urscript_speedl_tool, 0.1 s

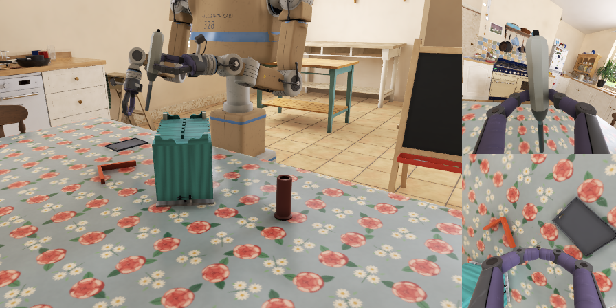R -411 351 1450, -17 91 -37, 1 38 93, 0, tips 0 -7 130, 0 6 130. L -208 112 1065, -84 -9 -53, -48 -30 82, 23, tips 0 20 145, 0 -19 146. Base. Camera 494, 0 33 94, 100 1 0

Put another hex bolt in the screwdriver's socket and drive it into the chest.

speedl(in_tool([-0.067, -0.114, -0.048, 0.20, 0.15, -1.12]), a=5) # right
rq_move(255) # right
set_thumb([0.000, 0.000, 0.000]) # right
set_index([0.000, 0.000, 0.000]) # right
speedl(in_tool([-0.012, 0.011, -0.024, -0.25, 0.08, -0.50]), a=5) # left
rq_move(238) # left
set_thumb([0.000, 0.000, 0.000]) # left
set_index([0.000, 0.000, 0.000]) # left
set_base([0.000, 0.000, 0.00])
